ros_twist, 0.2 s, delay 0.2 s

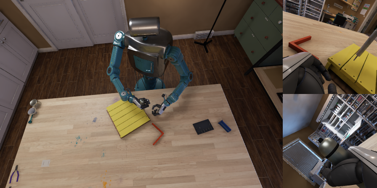R 497 233 270, -59 80 7, 81 59 2, 0, tips 35 63 103, 20 37 69, 6 36 68. L 482 236 48, 23 -83 -50, -92 -36 17, 3, tips 18 -34 106, 18 -60 107, 7 -44 74. Base. Camera 850 386 1157, -38 -25 -89, -44 90 -6

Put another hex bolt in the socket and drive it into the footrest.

right_twist: {linear: {x: 0.005, y: 0.009, z: -0.053}, angular: {x: -0.03, y: 0.01, z: -0.01}}
right_gripper: {position: 0.000}
right_thumb: {thumb_x: 0.000, thumb_y: 0.000, thumb_z: 0.000}
right_index: {index_x: 0.000, index_y: 0.000, index_z: 0.000}
right_middle: {middle_x: 0.000, middle_y: 0.000, middle_z: 0.000}
left_twist: {linear: {x: 0.000, y: 0.000, z: 0.000}, angular: {x: -0.01, y: 0.01, z: -0.01}}
left_gripper: {position: 0.003}
left_thumb: {thumb_x: 0.000, thumb_y: 0.000, thumb_z: 0.000}
left_index: {index_x: 0.000, index_y: 0.000, index_z: 0.000}
left_middle: {middle_x: 0.000, middle_y: 0.000, middle_z: 0.000}
cmd_vel: {linear: {x: 0.000, y: 0.000}, angular: {z: 0.00}}
